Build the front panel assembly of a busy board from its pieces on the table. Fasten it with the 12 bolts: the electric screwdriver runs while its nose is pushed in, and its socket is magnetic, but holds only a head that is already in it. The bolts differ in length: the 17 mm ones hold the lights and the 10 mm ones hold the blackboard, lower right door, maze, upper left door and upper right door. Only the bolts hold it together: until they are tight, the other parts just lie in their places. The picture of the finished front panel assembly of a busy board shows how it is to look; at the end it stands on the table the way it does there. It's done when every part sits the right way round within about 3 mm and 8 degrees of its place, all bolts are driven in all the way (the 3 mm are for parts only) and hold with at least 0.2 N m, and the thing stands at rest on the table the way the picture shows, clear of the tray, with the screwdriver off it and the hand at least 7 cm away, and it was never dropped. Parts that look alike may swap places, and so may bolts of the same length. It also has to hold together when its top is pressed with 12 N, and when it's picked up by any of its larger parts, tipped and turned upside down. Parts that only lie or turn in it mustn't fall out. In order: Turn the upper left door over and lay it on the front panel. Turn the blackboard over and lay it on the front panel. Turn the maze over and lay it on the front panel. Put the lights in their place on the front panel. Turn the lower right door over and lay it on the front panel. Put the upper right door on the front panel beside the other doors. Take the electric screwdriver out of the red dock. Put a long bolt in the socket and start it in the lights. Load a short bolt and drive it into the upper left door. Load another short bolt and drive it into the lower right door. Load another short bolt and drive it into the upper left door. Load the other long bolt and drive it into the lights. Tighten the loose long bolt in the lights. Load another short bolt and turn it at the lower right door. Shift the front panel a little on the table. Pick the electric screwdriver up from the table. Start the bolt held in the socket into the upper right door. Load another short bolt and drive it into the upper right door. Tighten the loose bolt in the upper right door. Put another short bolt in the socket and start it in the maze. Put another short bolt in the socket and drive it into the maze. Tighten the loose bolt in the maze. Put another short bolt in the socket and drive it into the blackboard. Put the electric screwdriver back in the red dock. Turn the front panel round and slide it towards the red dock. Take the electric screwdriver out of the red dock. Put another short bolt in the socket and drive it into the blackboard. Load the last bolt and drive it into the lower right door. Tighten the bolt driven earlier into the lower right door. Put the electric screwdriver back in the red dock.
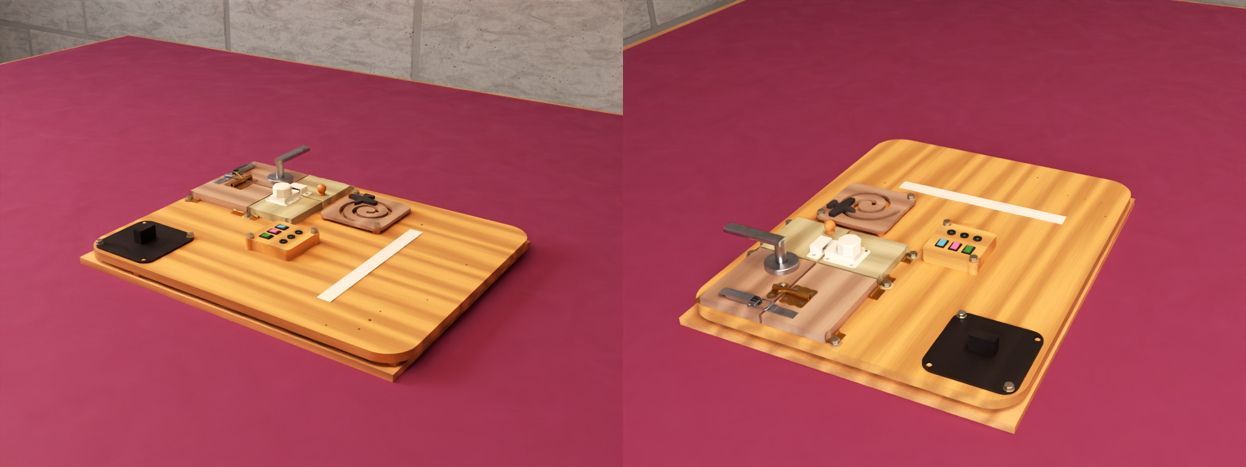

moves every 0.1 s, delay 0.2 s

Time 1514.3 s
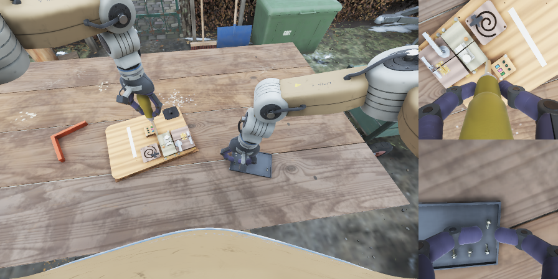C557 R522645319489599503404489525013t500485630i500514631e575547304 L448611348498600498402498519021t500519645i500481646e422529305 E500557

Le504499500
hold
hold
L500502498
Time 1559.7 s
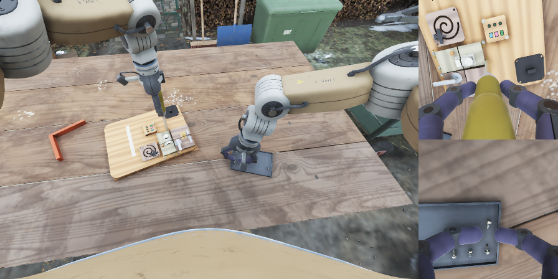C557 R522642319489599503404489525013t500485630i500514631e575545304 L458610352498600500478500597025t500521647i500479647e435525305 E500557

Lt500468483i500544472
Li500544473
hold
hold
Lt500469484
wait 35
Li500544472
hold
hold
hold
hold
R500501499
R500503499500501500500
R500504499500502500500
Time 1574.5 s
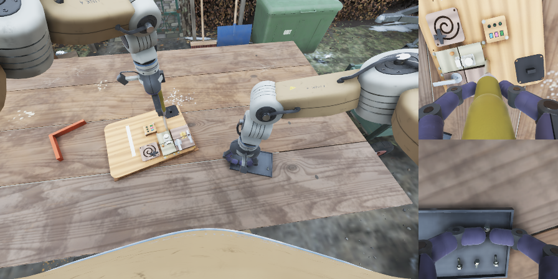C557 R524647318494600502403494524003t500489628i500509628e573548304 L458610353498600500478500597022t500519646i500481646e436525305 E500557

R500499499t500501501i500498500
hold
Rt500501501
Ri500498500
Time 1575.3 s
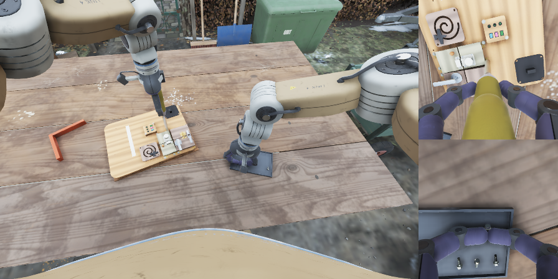C557 R524647318494600502403494524000t500492628i500506629e573548304 L458610353498600500478500597022t500519646i500481646e436525305 E500557

R500501499
hold
Rt500500501
Rt500499502i500501501
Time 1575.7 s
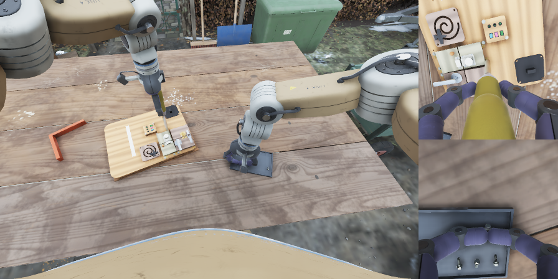C557 R524647318494600502403494524000t500492627i500507628e573548304 L458610353498600500478500597022t500519646i500481646e436525305 E500557

Rt500500501i500498500
R500501499
hold
Rt500501501
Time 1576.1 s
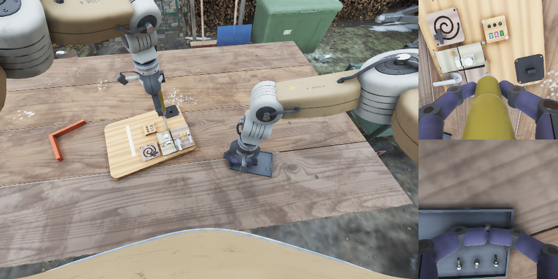C557 R524647318494600502403494524000t500492627i500507628e573548304 L458610353498600500478500597022t500519646i500481646e436525305 E500557

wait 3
R500500499t500502500i500496498
R500498499t500503500i500495498
R500495499 Lt500470485
R500491498t500503499i500494497
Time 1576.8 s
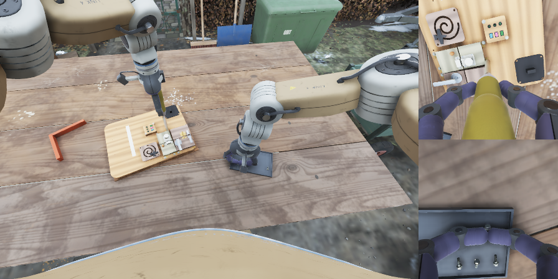C557 R524647318494600502403494524000t500492628i500507629e573548304 L458610353498600500478500597022t500519646i500481646e436525305 E500557

R500488498t500504498
R500487499i500493497
R500488499
R500492499
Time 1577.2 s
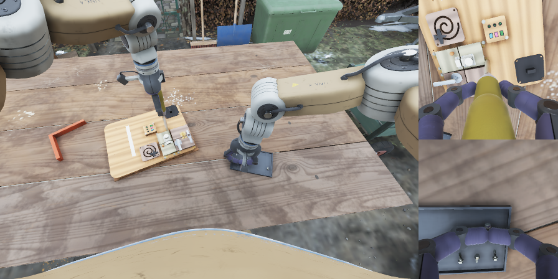C557 R524645318494600502403494524000t500492629i500506629e573547304 L458610352498600500478500597022t500519646i500481646e436525305 E500557

hold
Ri500494496
hold
hold
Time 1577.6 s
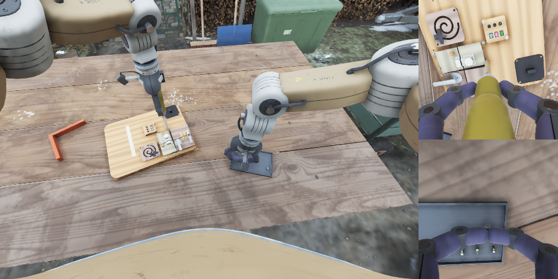C557 R524641318494600502403494524000t500492629i500506630e574545304 L458610352498600500478500597022t500519646i500481646e436525305 E500557

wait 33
Ri500494497
hold
hold
hold
hold
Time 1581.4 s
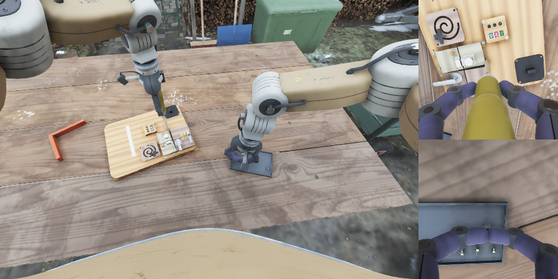C557 R524641318494600502403494524000t500492629i500506630e574545304 L458610352498600500478500597022t500519646i500481646e436525305 E500557

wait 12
Rt500505497
R500494499 L500497498500500500500
R500488499500502500500 L500494498
R502481499499508500500 L500486498
R503477499498516500500 L500478497
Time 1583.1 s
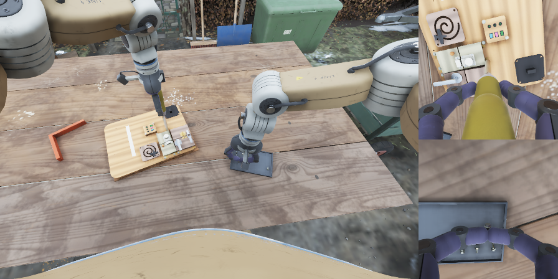C557 R524639318494600502403494524000t500492629i500506630e574544304 L458610352498600499478500597022t500519646i500481646e436525304 E500557

R506480500497526501500 L500474493500498500500e500483497
R508486500496535501500 L501474491500496500500
R508490500495541501500 L502480488500494500500e495483496
R508492501494543500500e508499499 L502487486500492500500
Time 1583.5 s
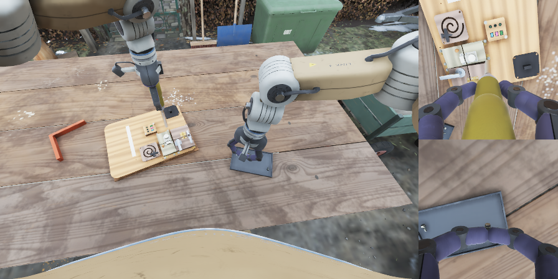C557 R526632318493600500415494552000t500492629i500506630e577541304 L458601352498600500476500597022t500519646i500481646e436520304 E500557

R505492500494539501500e507493499 L502490484500491500500e492490497
R501493499495533503500 L503492484500491500500
R495494496496523506500 L503493483500491500500e494490497
R490496493496515509500 L503493484500490500500e495489497
